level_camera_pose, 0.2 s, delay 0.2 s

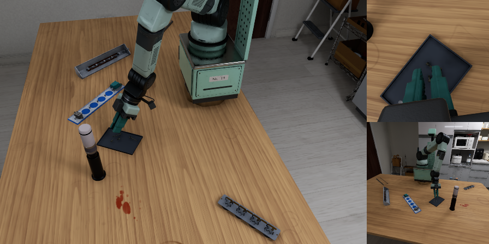R -237 795 784, -47 84 -28, -49 1 87, 13. Camera 859, 1 70 72, 100 -2 0
R441699446453584472451501587013

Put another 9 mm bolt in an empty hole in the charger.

R441699445453584472450500586013
